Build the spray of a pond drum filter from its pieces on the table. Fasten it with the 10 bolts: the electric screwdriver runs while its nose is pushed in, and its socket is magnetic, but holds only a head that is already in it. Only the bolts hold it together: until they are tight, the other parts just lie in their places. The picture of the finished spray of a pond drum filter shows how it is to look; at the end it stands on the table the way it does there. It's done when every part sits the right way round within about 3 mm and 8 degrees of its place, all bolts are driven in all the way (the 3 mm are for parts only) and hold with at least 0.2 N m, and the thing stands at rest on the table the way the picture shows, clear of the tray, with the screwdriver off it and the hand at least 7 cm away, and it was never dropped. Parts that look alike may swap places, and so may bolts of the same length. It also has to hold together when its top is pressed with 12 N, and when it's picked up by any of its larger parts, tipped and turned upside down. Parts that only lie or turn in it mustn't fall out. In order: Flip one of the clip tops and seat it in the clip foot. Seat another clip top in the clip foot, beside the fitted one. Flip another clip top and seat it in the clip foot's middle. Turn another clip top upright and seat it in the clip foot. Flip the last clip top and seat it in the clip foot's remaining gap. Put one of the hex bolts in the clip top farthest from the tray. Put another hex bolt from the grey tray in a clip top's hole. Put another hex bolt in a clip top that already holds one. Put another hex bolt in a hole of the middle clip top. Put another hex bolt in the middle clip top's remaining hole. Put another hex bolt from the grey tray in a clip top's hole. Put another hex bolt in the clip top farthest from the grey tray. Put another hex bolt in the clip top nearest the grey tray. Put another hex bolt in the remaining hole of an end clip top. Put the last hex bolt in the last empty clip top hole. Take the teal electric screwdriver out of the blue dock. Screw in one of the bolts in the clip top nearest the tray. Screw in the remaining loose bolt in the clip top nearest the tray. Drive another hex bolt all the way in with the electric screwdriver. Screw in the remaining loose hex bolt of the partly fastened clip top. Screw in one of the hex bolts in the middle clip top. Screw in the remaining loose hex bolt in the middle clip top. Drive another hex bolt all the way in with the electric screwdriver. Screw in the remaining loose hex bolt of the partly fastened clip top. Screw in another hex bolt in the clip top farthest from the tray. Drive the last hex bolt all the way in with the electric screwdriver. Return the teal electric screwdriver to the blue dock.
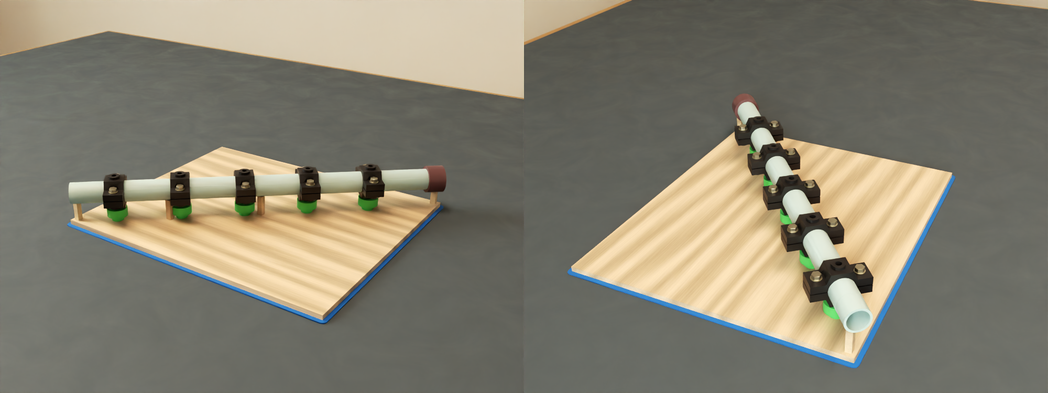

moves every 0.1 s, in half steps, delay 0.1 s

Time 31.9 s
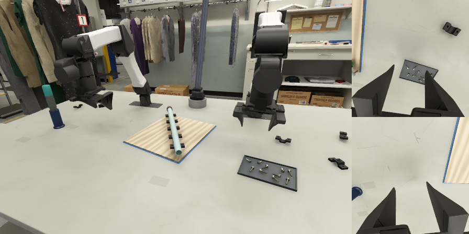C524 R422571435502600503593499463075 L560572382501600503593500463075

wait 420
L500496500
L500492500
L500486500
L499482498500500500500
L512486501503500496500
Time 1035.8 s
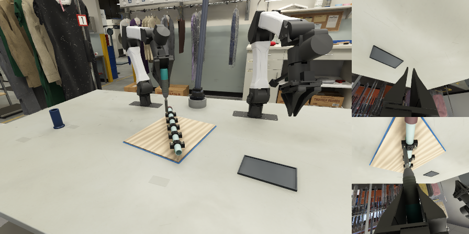C524 R490552449525566429595496530030 L592568390501592462600498498012

R509468487488502493500
hold
R510474484
R510476484
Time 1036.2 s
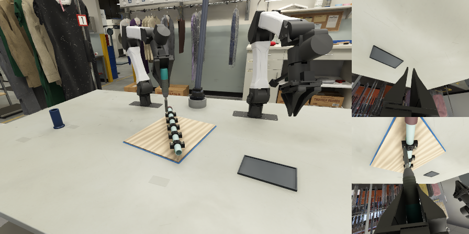C524 R489552449525566429595496530030 L592568390501592462600498498012

hold
R508476485
hold
R509478487
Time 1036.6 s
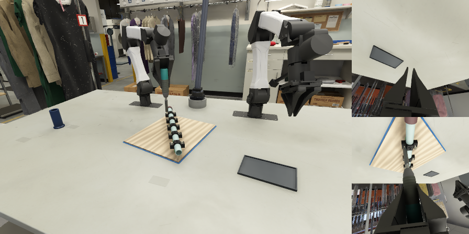C524 R489552449525566429595496530030 L592568390501592462600498498012

hold
hold
hold
hold
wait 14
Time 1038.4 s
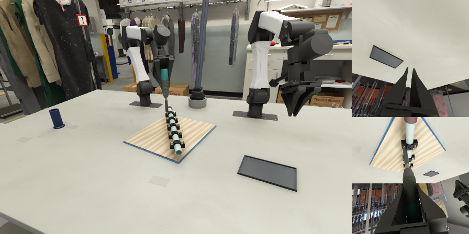C524 R490552449525566429595496530030 L592568390501592462600498498012

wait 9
R509474487
R509470487
hold
R507468488
R507470488
R510472489
R509474487
R508476485
hold
R509478487
hold
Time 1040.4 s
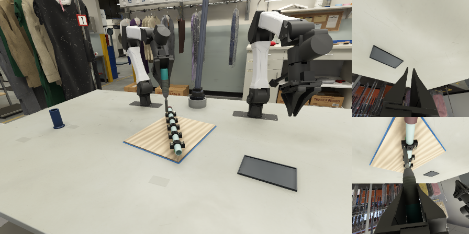C524 R490552449525566429595496530030 L592568390501592462600498498012

R507480488
hold
hold
hold
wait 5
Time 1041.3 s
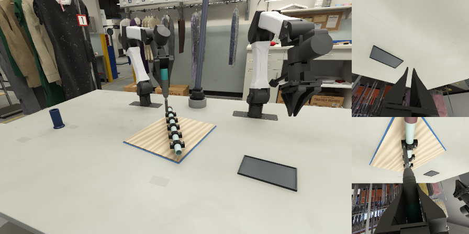C524 R490552449525565428595496530030 L592568390501592462600498498012

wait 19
R509476487
R511472486
R511470486
R509468487
R508470489
R509472491
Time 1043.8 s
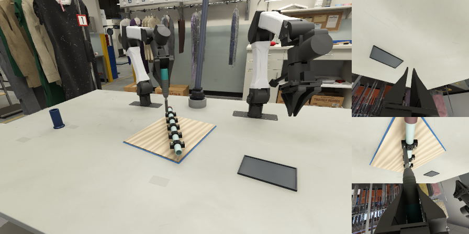C524 R490552449524566429595497530030 L592568390501592462600498498012

R507474488
R507476488
R509478487
hold
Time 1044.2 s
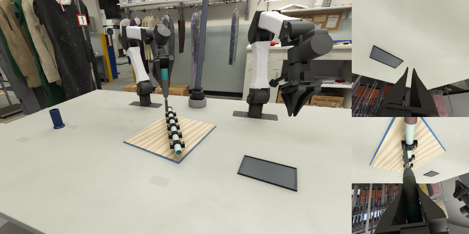C524 R490552449525566429595496530030 L592568390501592462600498498012

R509478487
R510478489
hold
hold
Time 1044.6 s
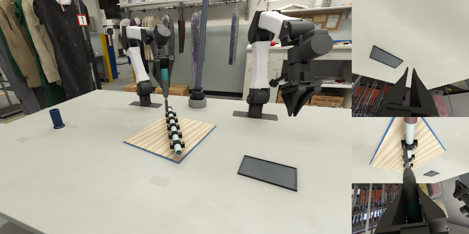C524 R490552449525566429595497530030 L592568390501592462600498498012

hold
hold
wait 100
R507478490
R506478493
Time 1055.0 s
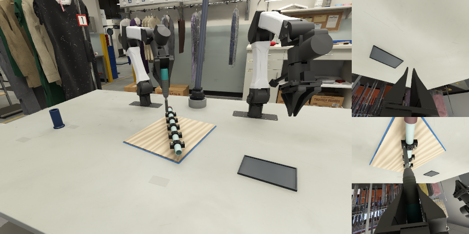C524 R490552449525565429595497530030 L592568390501592462600498498012

R509476491
hold
R509474487
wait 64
R509466487
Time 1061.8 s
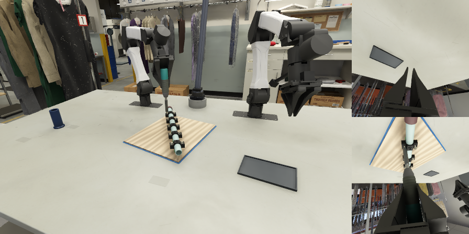C524 R490552449525565429595496530030 L592568390501592462600498498012

R508456485488500493500
R510454484
R511458486
R508460485
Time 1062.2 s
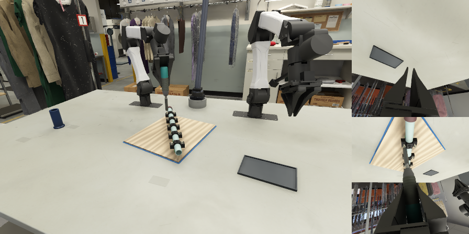C524 R490550449525565428595497530030 L592568390501592462600498498012

R509460487
hold
hold
hold
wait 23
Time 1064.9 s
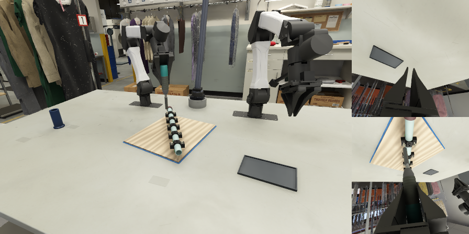C524 R489548449525565428595496530030 L592568390501592462600498498012

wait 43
R512468483493500494500
R515468480496496497500
R523470474500490500500
R526472470504486500500
R524476467507488501500
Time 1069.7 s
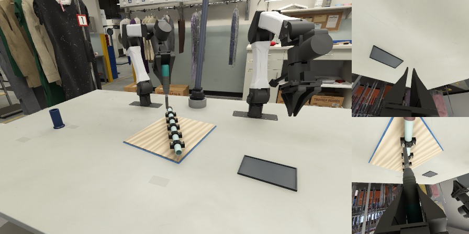C524 R491548448526569432594497533030 L591568390501592462600498498012

R518482467504490500500
R511486473499494498500
R505486478
R502484481
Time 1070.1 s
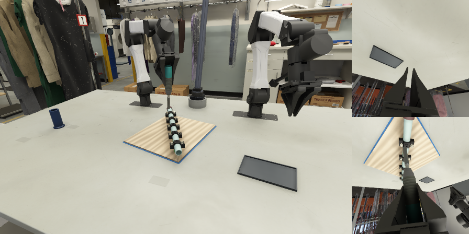C524 R493549445528576441592497540030 L592568390501592462600498498012

R502482481
hold
hold
hold
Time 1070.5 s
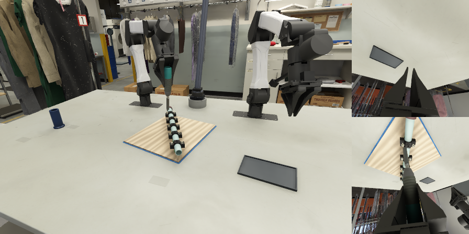C524 R493550444527576441592497539030 L592568390501592462600498498012

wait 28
R507482486
hold
R504482485
R504484485
R502486486
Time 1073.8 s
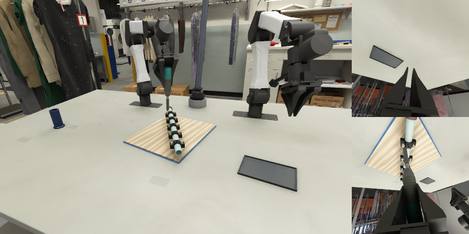C524 R492550444527576442592497540030 L592568390501592462600498498012

R505486487
R507484488
R509482487
R507482488
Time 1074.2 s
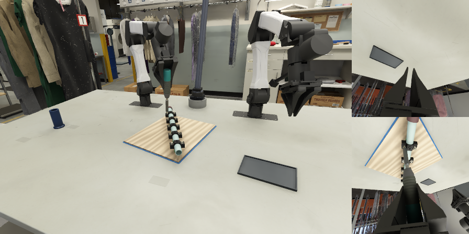C524 R492552444527577442592498540030 L592568390501592462600498498012

R507482488
R507482486
hold
hold
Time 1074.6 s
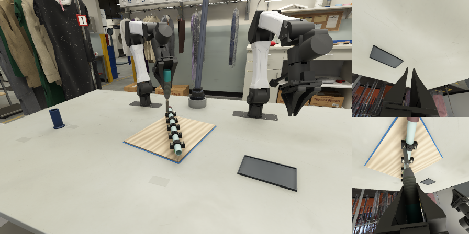C524 R492553444527576441592497540030 L592568390501592462600498498012

hold
hold
hold
hold
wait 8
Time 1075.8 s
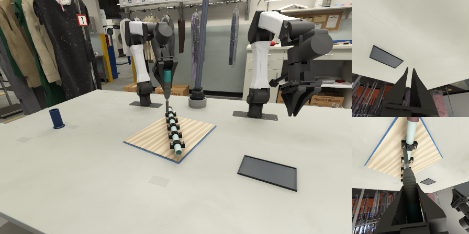C524 R492553444527576442592497540030 L592568390501592462600498498012

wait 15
R507478488
R507470486
R511464486
R520460486492498493500
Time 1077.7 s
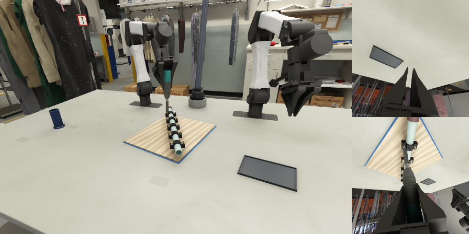C524 R492552444527577442592497540030 L592568390501592462600498498012

R519464484
R509472482
R502478481
hold
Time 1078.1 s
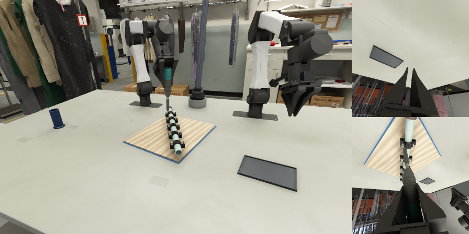C524 R493550444528577442592497540030 L592568390501592462600498498012

R504478485
hold
hold
hold
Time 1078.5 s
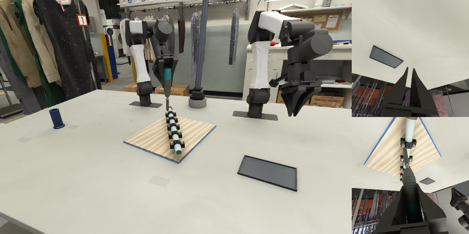C524 R492550444528577443592496540030 L592568390501592462600498498012

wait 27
R507480486
hold
R505482487
R503484488
R503484488
R506482489
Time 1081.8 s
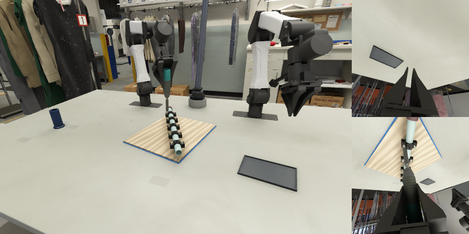C524 R491551444528577443592496540030 L592568390501592462600498498012

R509480487
R509480487
R507480488
R507482488
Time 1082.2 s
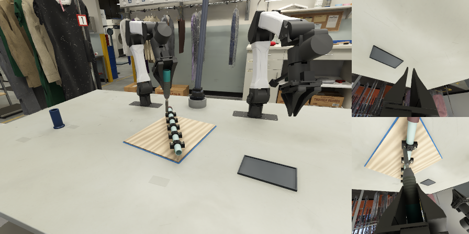C524 R492552444528577443591497540030 L592568390501592462600498498012

hold
hold
hold
hold
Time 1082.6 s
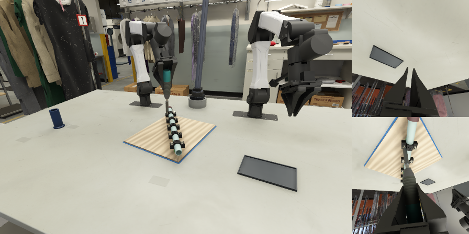C524 R492553444528577443591496540030 L592568390501592462600498498012

hold
hold
hold
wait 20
R507476488
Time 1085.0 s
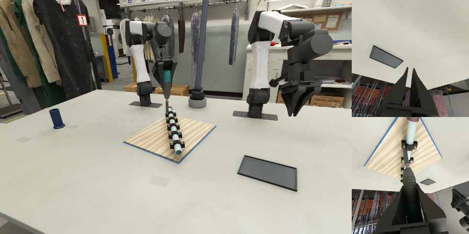C524 R492553444528577443591496540030 L592568390501592462600498498012

R507468486
R510462484492500493500
R515458484493500490500
R512466483
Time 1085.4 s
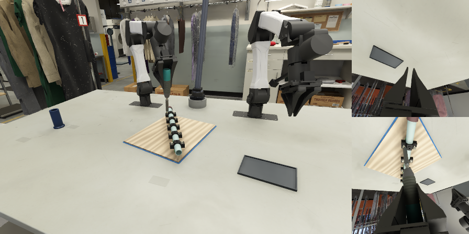C524 R492551444529577443591495540030 L592568390501592462600498498012

R505474482
R500480482
hold
R506480484
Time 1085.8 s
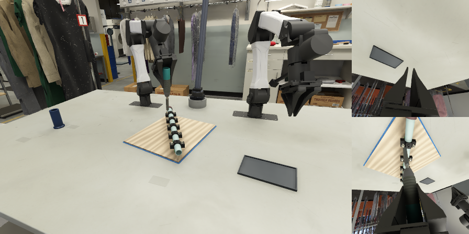C524 R491550443529577444592494540030 L592568390501592462600498498012

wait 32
R507480486
R505482487
R504484485
R503484488
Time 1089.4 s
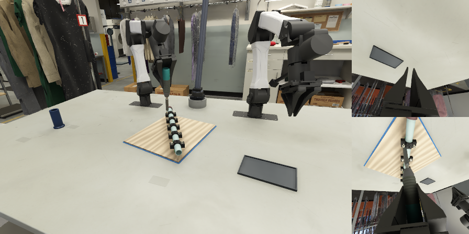C524 R491551443529577444592494540030 L592568390501592462600498498012

R506482489
R510484489
R509484487
R507482488
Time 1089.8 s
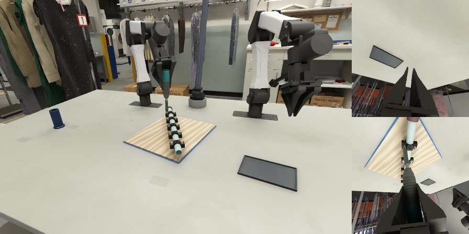C524 R491552443529578444592494540030 L592568390501592462600498498012

R507480488
R507482488489500494500
hold
hold
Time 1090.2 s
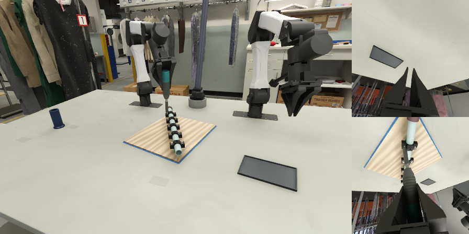C524 R491553443529577444592494540030 L592568390501592462600498498012

R507480488
hold
hold
hold
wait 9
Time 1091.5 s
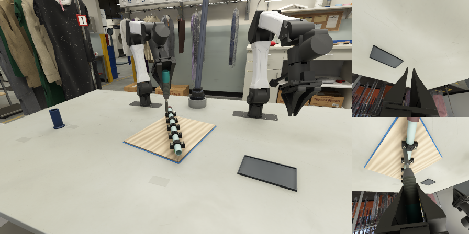C524 R491553443529577444592494540030 L592568390501592462600498498012

hold
hold
hold
hold
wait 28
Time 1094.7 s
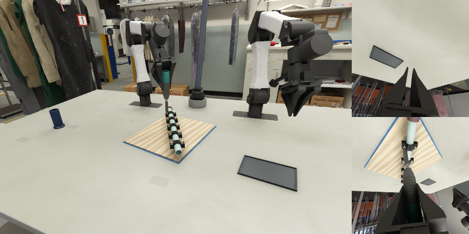C524 R491553443529577444592494540030 L592568390501592462600498498012

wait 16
R507480488
R507484490491500495500
R504490494494500496500
R502492495496500497500
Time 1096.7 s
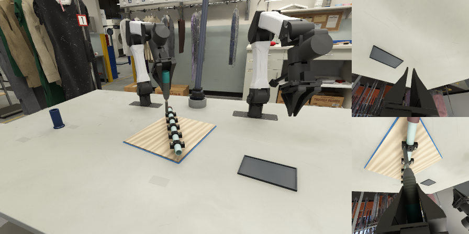C524 R491553444529578444592494540030 L592568390501592462600498498012

R502498499497498499500
hold
hold
R500498500
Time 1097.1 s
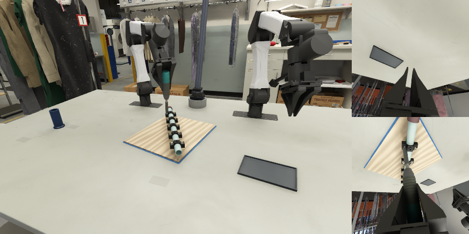C524 R491554444529577444591494540030 L592568390501592462600498498012

hold
hold
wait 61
R500496500497500499500
R501492502490500498500
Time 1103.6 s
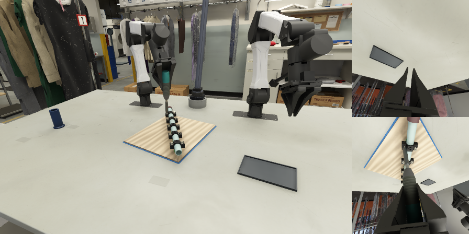C524 R491554444529577444591494540030 L592568390501592462600498498012

R500488504484502494500
R501488506482502495500
R500490504484500494500
R502490504485500496500
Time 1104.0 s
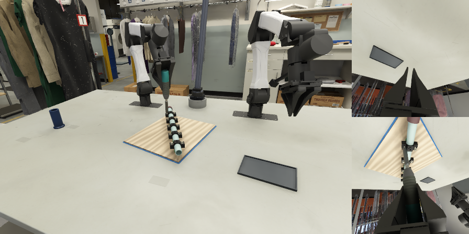C524 R490553446530573439592495540030 L592568390501592462600498498012

R502490504485500496500
R502490504487500495500
R501490502487500495500
R502490499488500497500
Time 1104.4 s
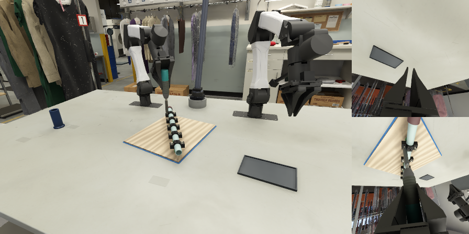C524 R490553448532569435591496540030 L592568390501592462600498498012

R503492496
R502492495492502497500
hold
hold
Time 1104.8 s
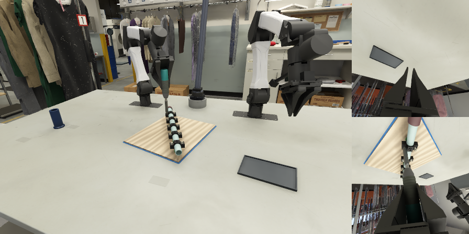C524 R490552449532566432591497540030 L592568390501592462600498498012

hold
hold
hold
hold
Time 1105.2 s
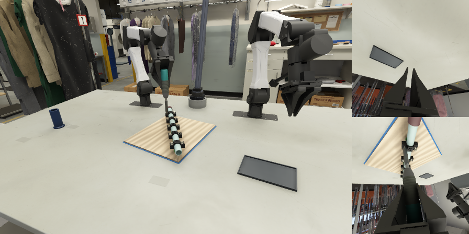C524 R490552449532566432592497540030 L592568390501592462600498498012

hold
hold
hold
hold
hold
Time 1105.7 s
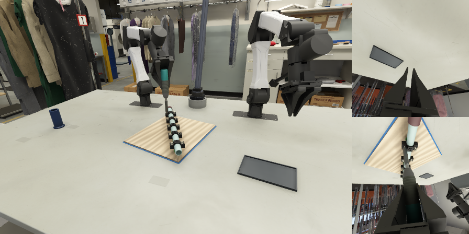C524 R490552449532566432592497540030 L592568390501592462600498498012

hold
hold
hold
hold
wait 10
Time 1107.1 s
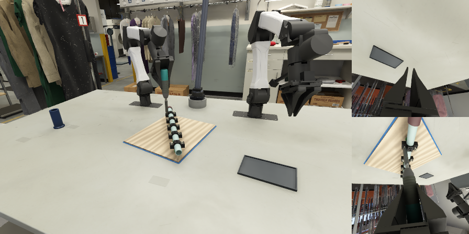C524 R490552449532566432592497540030 L592568390501592462600498498012

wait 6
R503488492495500498500
R502488495496500497500
R499500503501500502500
R494516511507500506500
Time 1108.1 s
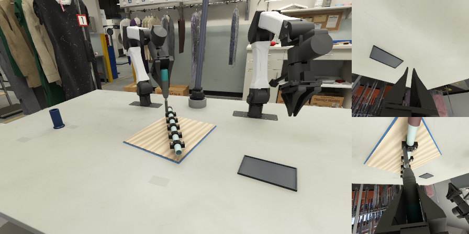C524 R489552449532566432592497540030 L592568390501592462600498498012

R484534523516500510500
R476554533522500514500
R471572547531500519500
R465586556538500524500
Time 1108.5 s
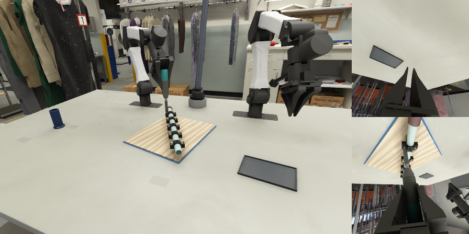C524 R489553449532567433591497540030 L592568390501592462600498498012

R461592563541498527500
R455596565544500528500
R454598570544500528500
R452602576548500531500
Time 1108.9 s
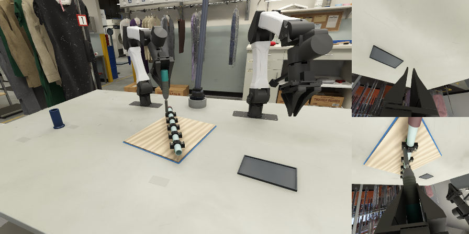C524 R490554450532568434591497541030 L592568390501592462600498498012

R449606579550500532500
R446608583551500533500
R444612588554500534500
R439618591556500535500
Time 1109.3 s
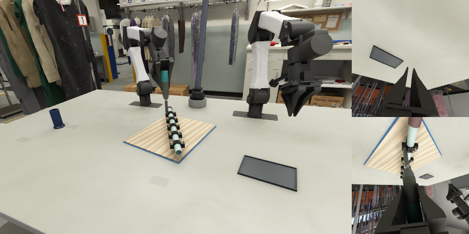C524 R490555450532568434591497541030 L592568390501592462600498498012

R440616592
R438620593557500537500
hold
R439616595
